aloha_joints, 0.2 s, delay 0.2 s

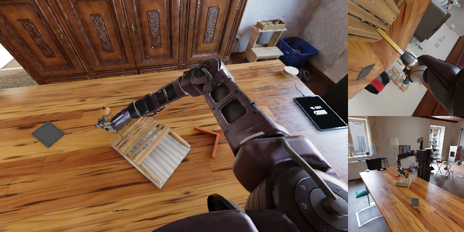R joints 83 20 -130 72 -139 -41 123, 549 76 195, 65 75 -12, -75 62 -23, 0, tips 16 59 94, 18 64 106, 4 35 101, -10 50 101, -23 79 90. Torso joints 732. Base. Head -24 53. Camera 120 -32 684, 55 -24 -80, -41 -91 0
[1.446, 0.350, -2.270, 1.261, -2.424, -0.720, 2.140, 0.00, 0.016, 0.059, 0.094, 0.018, 0.064, 0.106, 0.004, 0.035, 0.101, -0.010, 0.050, 0.101, -0.023, 0.079, 0.090, 0.732, 0.000, 0.000, 0.000, -0.419, 0.926]

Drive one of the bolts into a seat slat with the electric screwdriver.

[1.450, 0.350, -2.272, 1.265, -2.424, -0.718, 2.144, 0.00, 0.019, 0.081, 0.075, 0.018, 0.054, 0.104, 0.004, 0.030, 0.098, -0.010, 0.050, 0.101, -0.022, 0.080, 0.089, 0.732, 0.000, 0.000, 0.000, -0.419, 0.926]
